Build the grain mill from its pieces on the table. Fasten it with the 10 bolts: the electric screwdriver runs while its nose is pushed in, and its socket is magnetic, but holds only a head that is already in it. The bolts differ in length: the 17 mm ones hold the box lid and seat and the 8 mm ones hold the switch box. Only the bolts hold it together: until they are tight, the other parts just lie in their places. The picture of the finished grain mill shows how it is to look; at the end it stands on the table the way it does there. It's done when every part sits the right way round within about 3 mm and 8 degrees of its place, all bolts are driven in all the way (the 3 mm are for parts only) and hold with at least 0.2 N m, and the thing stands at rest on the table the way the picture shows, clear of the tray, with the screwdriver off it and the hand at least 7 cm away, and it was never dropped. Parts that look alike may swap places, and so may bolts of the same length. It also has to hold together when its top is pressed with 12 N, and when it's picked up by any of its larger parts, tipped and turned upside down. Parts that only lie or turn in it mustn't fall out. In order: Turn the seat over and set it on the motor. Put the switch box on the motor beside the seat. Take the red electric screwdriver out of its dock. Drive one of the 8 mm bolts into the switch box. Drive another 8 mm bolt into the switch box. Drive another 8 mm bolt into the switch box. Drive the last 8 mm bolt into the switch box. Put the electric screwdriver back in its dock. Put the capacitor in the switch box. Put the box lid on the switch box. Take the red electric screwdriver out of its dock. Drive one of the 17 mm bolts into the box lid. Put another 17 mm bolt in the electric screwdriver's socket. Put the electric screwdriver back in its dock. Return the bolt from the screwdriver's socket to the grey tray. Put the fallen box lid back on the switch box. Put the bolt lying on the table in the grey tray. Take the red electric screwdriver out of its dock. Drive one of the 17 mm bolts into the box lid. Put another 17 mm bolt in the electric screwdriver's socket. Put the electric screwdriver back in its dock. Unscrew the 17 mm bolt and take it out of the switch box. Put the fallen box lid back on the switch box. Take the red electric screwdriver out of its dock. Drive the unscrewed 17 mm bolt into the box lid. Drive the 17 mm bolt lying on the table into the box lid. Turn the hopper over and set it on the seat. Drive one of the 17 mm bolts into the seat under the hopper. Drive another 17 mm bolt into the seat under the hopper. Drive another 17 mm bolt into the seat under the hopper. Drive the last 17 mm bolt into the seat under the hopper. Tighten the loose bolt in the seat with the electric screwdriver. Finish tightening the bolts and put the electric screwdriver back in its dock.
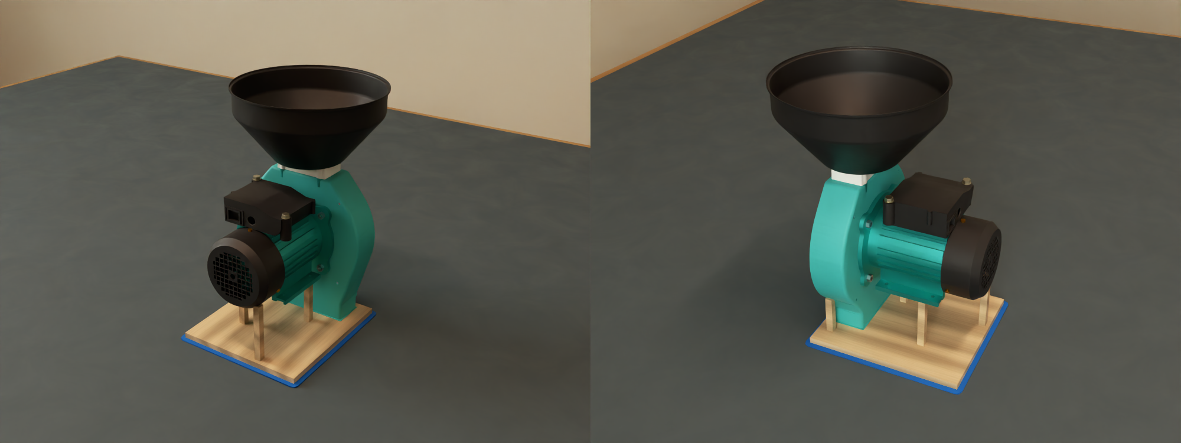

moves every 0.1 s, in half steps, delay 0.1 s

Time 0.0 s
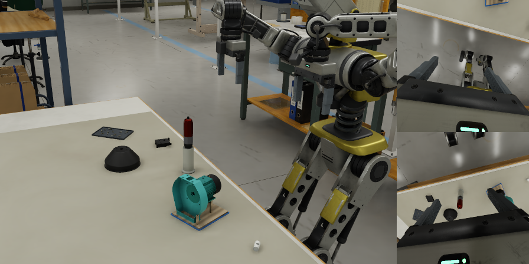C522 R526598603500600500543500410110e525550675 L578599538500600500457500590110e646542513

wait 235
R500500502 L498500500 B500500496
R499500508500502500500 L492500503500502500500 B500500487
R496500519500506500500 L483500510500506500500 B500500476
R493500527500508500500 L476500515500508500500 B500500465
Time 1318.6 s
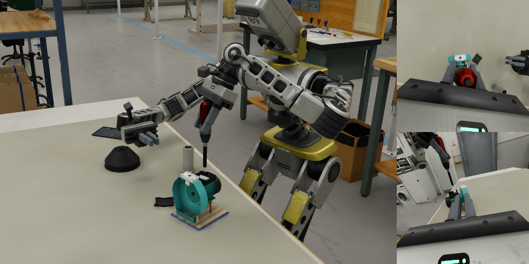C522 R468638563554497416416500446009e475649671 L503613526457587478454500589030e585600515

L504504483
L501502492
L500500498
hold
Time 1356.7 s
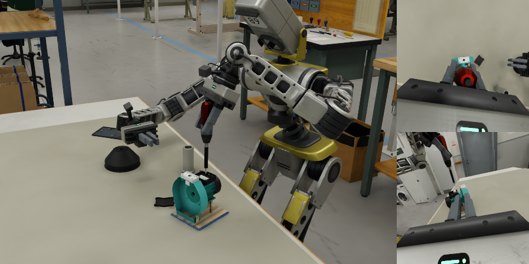C522 R468638563554497416416500446009e475649671 L503611524457587478454500589030e586599515

R507500491 L491494509
R512498482502500502507 L478490519
R515496476e491494489 L461484531
R517498474502500502500 L447476543e445472529
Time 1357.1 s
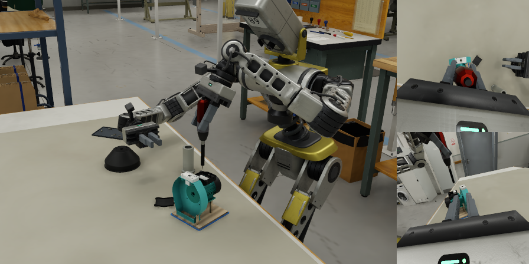C522 R470637560554498416416500446016e475649669 L500610527457588478454500589030e583598516

R514498478504500502500 L436472552
R512496484502500502500 L432470556
R507500491 L430472557
L432472554
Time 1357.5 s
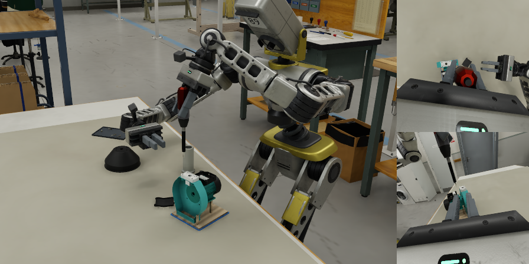C522 R473637555554500416416500446016e473647666 L483603540457588478454500589030e565590528

L441480549
L452494540
L471510524
L485516512
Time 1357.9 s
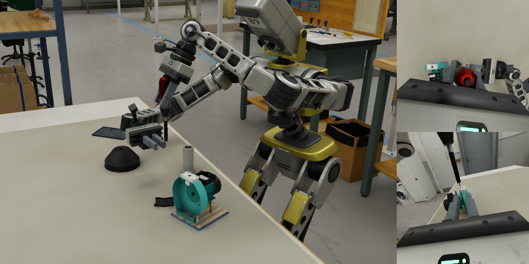C522 R473637555554500416416500446016e473647666 L473602549457588477454501589030e556587537

L494516503
L498512502
hold
hold
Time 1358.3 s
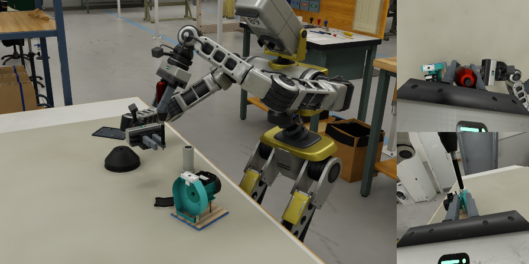C522 R473637555554500416416500446016e473647666 L472605549457587477454500589030e555589537

hold
hold
hold
hold
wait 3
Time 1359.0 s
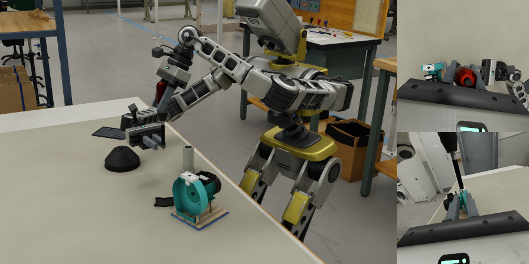C522 R473637555554500416416500446016e473647666 L472605549457587477454500589030e555589537

hold
hold
hold
hold
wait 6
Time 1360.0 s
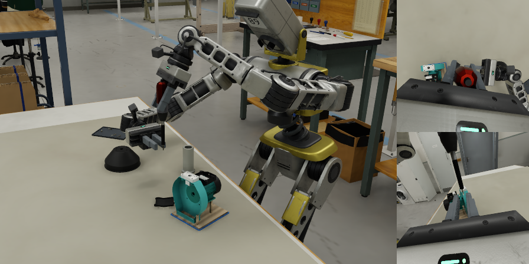C522 R473637555554500416416500446016e473647666 L472605549457587477454500589030e555589537

hold
hold
hold
hold
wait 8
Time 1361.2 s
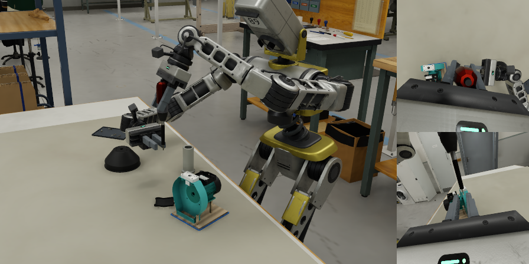C522 R473637555554500416416500446016e473647666 L472605549457587477454500589030e555589537

hold
hold
hold
hold
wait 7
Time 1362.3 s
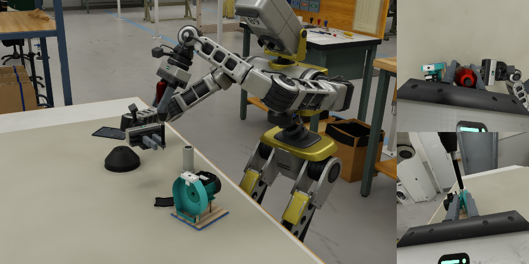C522 R473637555554500416416500446016e473647666 L472605549457587478454500589030e555589537

hold
hold
hold
hold
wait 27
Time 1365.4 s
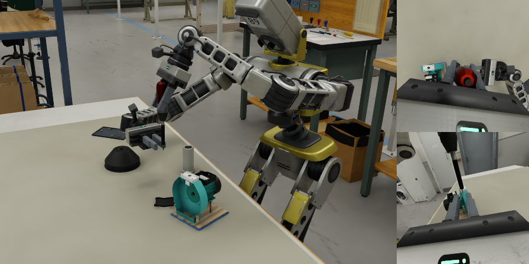C522 R473637555554500416416500446016e473647666 L472605549457587478454500589030e555589537

hold
hold
hold
hold
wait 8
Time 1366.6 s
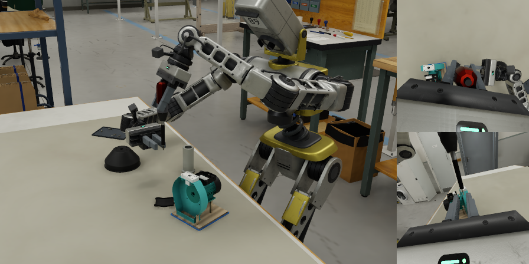C522 R473637555554500416416500446016e473647666 L472605549457587477454500589030e555589537

hold
hold
hold
hold
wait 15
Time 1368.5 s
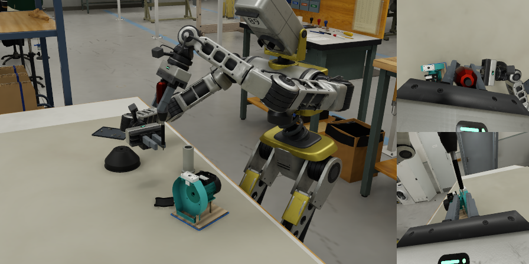C522 R473637555554500416416500446016e473647666 L472605549457587477454500589030e555589537

hold
hold
hold
hold
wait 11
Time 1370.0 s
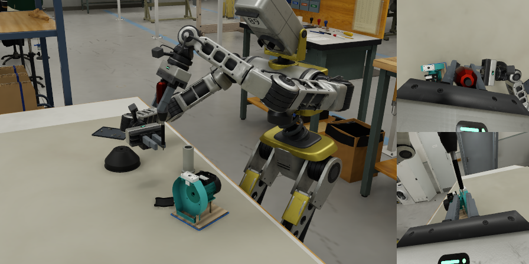C522 R473637555554500416416500446016e473647666 L472605549457587477454500589030e555589537

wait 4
R500500498
R502500496
R505500491
R509500487500500500497
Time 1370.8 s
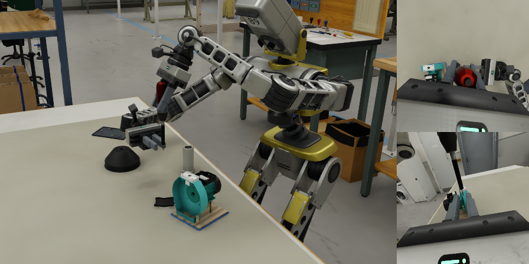C522 R473637554554500416416500446016e473647665 L472605549457587477454500589030e555589537

R510500485
R510500485500500500497
R509500487
R505500491
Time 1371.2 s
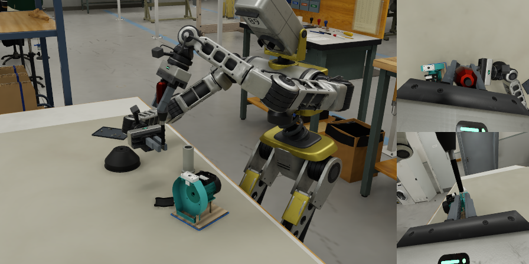C522 R475637551554500416416500446010e474648663 L472605549457587477454500589030e555589537

R503500494
hold
R502500498
R502500500500500500497
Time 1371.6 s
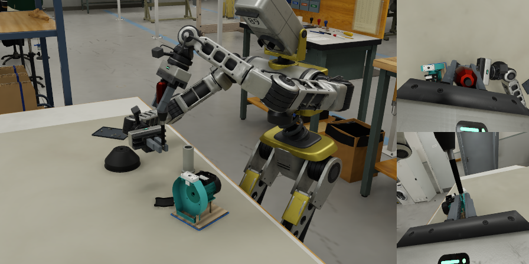C522 R476637550554500416416500446010e474648662 L472605549457587477454500589030e555589537

hold
R500500500500500500497
hold
hold
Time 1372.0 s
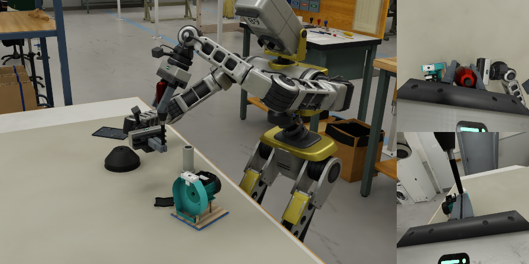C522 R476637550554500416416500446002e474648662 L472605549457587477454500589030e555589537

hold
hold
R500498500500500500508
hold
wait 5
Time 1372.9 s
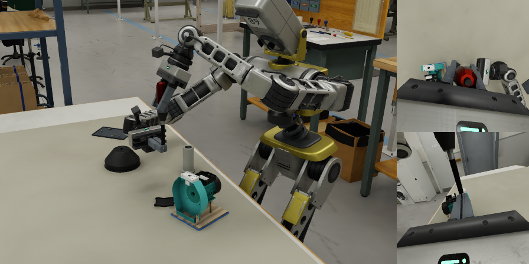C522 R476637550554500416416500446002e474648662 L472605549457587477454500589030e555589537

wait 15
L500498500
L500494500
L500492500
R500502502 L502486500
L502478502
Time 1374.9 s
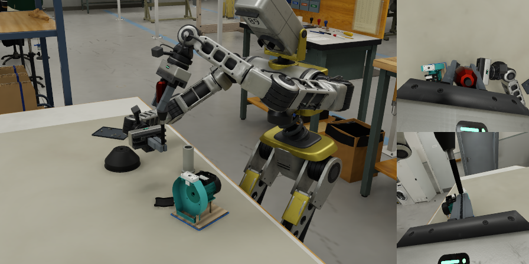C522 R476637550554499416416500446002e474648662 L472604549457587478454500589030e555588537

L500474502
R500500500 L500476502
L500478500
L502482500
